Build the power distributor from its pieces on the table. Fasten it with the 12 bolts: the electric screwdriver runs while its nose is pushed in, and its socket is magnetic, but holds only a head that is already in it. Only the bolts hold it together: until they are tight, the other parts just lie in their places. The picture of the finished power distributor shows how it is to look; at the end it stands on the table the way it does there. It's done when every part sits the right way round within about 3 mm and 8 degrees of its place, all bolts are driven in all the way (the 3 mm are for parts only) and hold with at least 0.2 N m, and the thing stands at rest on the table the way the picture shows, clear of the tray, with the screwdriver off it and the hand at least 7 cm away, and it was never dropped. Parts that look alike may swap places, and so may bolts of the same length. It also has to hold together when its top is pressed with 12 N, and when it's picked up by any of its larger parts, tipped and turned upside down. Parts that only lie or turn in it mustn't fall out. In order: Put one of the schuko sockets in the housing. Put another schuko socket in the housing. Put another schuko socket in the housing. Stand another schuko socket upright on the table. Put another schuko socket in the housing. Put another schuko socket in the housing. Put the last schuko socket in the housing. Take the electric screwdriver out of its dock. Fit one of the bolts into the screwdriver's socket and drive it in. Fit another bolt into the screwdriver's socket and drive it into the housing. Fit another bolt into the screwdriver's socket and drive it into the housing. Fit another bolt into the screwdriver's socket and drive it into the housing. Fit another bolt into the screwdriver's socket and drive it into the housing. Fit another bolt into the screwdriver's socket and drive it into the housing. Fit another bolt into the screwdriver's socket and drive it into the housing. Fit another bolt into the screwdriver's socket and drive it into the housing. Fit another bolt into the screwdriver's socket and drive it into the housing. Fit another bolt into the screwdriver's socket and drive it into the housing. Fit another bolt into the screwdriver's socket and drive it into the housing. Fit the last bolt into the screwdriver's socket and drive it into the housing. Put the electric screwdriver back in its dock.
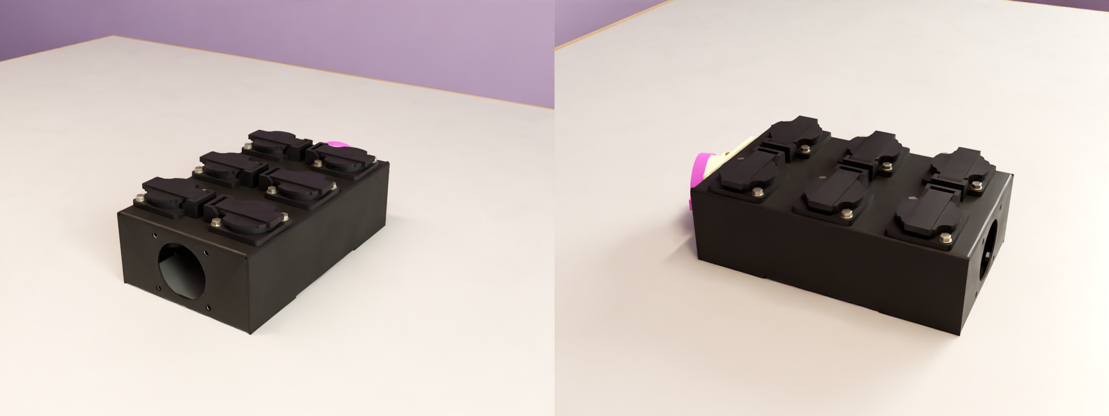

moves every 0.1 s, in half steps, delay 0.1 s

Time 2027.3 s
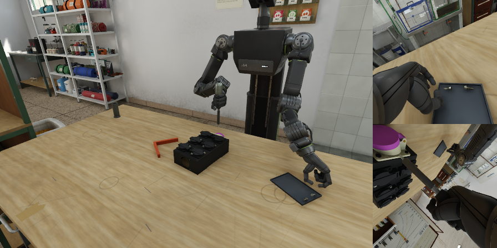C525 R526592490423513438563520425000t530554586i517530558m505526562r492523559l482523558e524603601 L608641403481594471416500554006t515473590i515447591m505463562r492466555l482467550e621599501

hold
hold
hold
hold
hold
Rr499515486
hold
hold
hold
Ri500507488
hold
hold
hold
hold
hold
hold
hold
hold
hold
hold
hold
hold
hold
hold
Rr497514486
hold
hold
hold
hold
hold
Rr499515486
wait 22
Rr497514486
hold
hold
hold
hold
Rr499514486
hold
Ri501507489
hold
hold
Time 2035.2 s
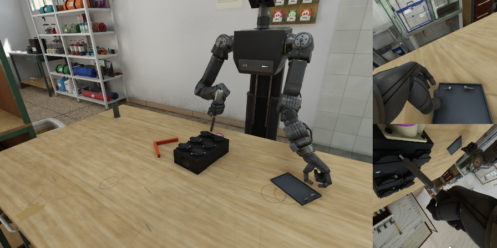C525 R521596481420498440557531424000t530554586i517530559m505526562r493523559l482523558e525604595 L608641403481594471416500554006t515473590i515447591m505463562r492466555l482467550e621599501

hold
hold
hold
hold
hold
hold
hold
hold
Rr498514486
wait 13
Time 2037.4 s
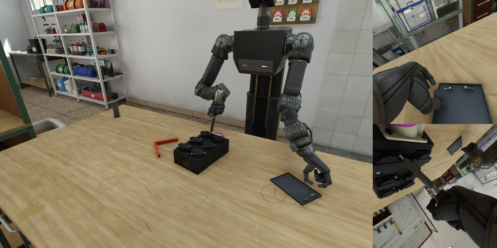C525 R521596481420498440557531424000t530554586i517530559m505526562r493523559l482523558e525604595 L608641403481594471416500554006t515473590i515447591m505463562r492466555l482467550e621599501

hold
hold
hold
hold
hold
Ri501507488
hold
Rm499514488
hold
hold
hold
hold
hold
Rm500513487
Ri500507488
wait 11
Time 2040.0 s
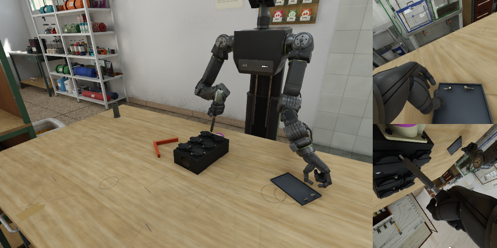C525 R521596481420498440557531424000t530554586i517530559m505526562r493523559l482523558e525604595 L608641403481594471416500554006t515473590i515447591m505463562r492466555l482467550e621599501

hold
hold
hold
hold
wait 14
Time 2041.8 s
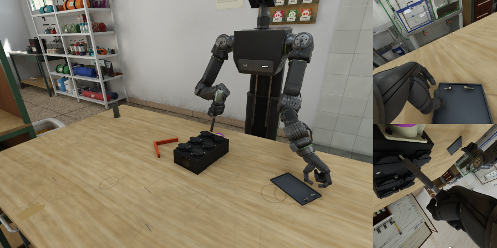C525 R521596481420498440557531424000t530554586i517530558m505526562r493523559l482523558e525604595 L608641403481594471416500554006t515473590i515447591m505463562r492466555l482467550e621599501

Ri501507487
hold
hold
hold
hold
hold
Rm500513487
hold
hold
hold
Ri500507488
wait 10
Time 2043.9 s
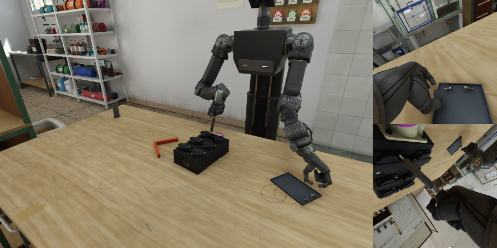C525 R521596481420498440557531424000t530554586i517530558m505526562r493523559l482523558e525604595 L608641403481594471416500554006t515473590i515447591m505463562r492466555l482467550e621599501

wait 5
R502500503
hold
R502502503
hold
R502502503
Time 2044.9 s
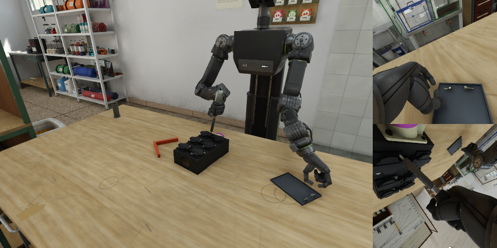C525 R521596482420498440557531424000t530554586i517530558m505526562r493523559l482523558e525604595 L608641403481594471416500554006t515473590i515447591m505463562r492466555l482467550e621599501

R504500502
R504500502
R506502501m499514487
R504502502
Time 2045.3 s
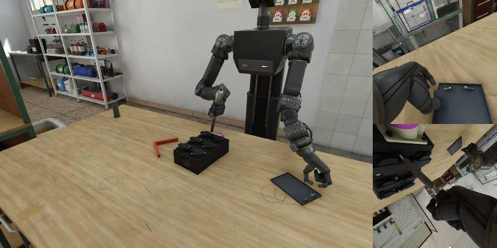C525 R522597481420497440557531424000t530554586i517530558m505526562r493523559l482523558e526604595 L608641403481594471416500554006t515473590i515447591m505463562r492466555l482467550e621599501

R500502503501500494500
R492502503502500489500
R484504502501498482500
R478506501502498479500
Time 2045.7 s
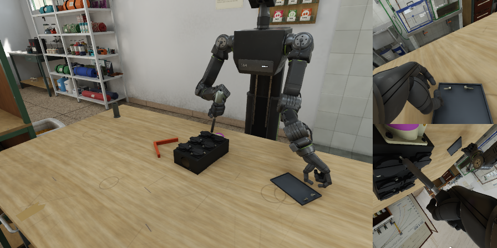C525 R520598481420501439558529424000t530554586i517530558m504526562r493523559l482523558e525604595 L608641403481594471416500554006t515473590i515447591m505463562r492466555l482467550e621599501

R476506501502498476500
R478502501501498477500
R481500502501498482500
R487502502501498484500
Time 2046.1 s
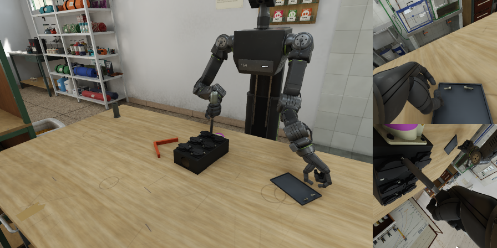C525 R517599481422510438562523425000t530554586i517530558m504526562r493523559l482523558e521602596 L608641403481594471416500554006t515473590i515447591m505463562r492466555l482467550e621599501

hold
R497502502
hold
hold
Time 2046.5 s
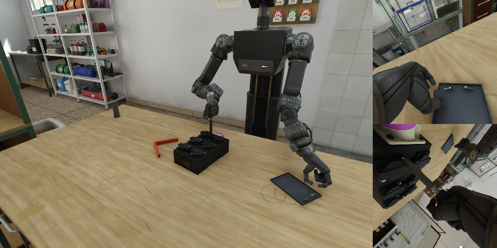C525 R515600481423514438564520425000t530554586i517530558m504526562r493523559l482523558e520601596 L608641403481594471416500554006t515473590i515447591m505463562r492466555l482467550e621599501

hold
hold
hold
hold
Rm500514487r499514486
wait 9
Rr498514486
hold
hold
Rl499511479
hold
hold
hold
Ri501507488
hold
hold
hold
hold
Rr498514486
hold
hold
hold
hold
hold
hold
hold
Ri500507488
hold
hold
hold
hold
hold
R500500500
R500504500
R499508498
R497510500
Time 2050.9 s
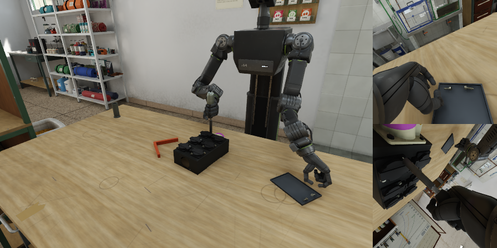C525 R515600481423514438564520425000t530554586i517530558m505526562r493523559l482523558e520601596 L608641403481594471416500554006t515473590i515447591m505463562r492466555l482467550e621599501

R497510500
R497510500
hold
R500508500
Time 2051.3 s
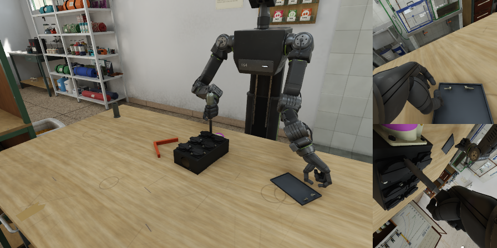C525 R515601481423515438564519426000t530554586i516530558m505526562r493523559l482523558e520601596 L608641403481594471416500554006t515473590i515447591m505463562r492466555l482467550e621599501

hold
hold
R500508500
hold
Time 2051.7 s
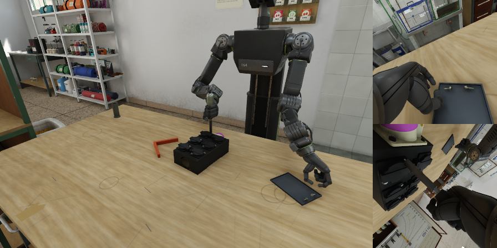C525 R515601481423515438564520426000t530554586i516530558m505526562r493523559l482523558e520601596 L608641403481594471416500554006t515473590i515447591m505463562r492466555l482467550e621599501

R501508502
R500508503
hold
hold
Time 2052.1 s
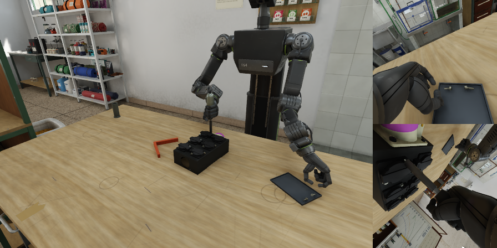C525 R515602481423516438564520426000t530554586i516530558m505526562r493523559l482523558e520601596 L608641403481594471416500554006t515473590i515447591m505463562r492466555l482467550e621599501

R501508502i501507488
hold
R500508503
hold
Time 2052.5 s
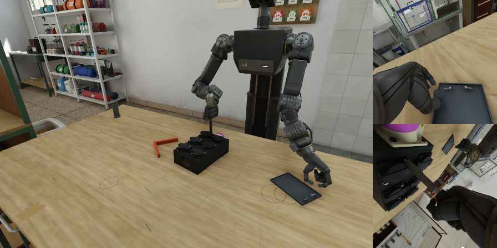C525 R515602481423515438564520426000t530553586i517530558m505526562r493523559l482523558e520601596 L608641403481594471416500554006t515473590i515447591m505463562r492466555l482467550e621599501

hold
hold
R501508502
hold
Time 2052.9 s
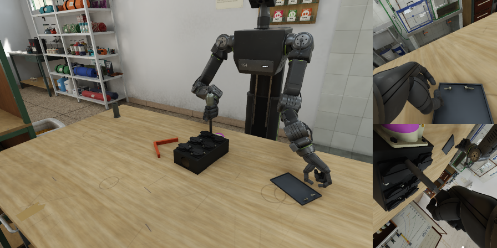C525 R515602481423515438564519426000t530553586i517530558m505526562r493523559l482523558e520601596 L608641403481594471416500554006t515473590i515447591m505463562r492466555l482467550e621599501

R500508500
hold
hold
hold
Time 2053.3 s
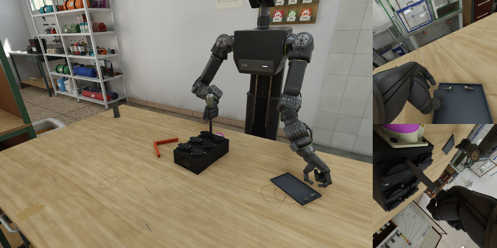C525 R515602481423515438564520426000t530553586i517530558m505526562r493523559l482523558e520601596 L608641403481594471416500554006t515473590i515447591m505463562r492466555l482467550e621599501

hold
hold
R500506503
hold
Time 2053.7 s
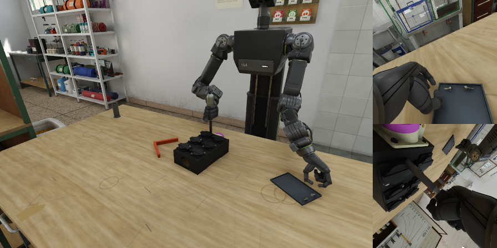C525 R515602481423515438564520426000t530553586i517530558m505526562r493523559l482523558e520601596 L608641403481594471416500554006t515473590i515447591m505463562r492466555l482467550e621599501

L501500502
hold
hold
R501504502l499511478
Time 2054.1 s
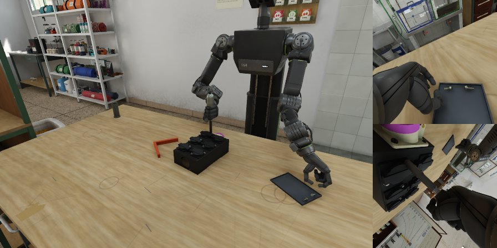C525 R515602481423515437564520426000t530554586i517530558m505526562r493523559l482523558e520601596 L608641403481594471416499554006t515473590i515447591m505463562r492466555l482467550e621599501

R501498502
R502494503
R502494503i500507488
R502496503
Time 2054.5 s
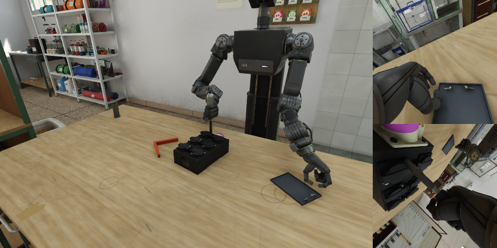C525 R515602481423515438564520426000t530554586i517530559m505526562r493523559l482523558e520601596 L608641403481594471416500554006t515473590i515447591m505463562r492466555l482467550e621599501

hold
hold
hold
hold
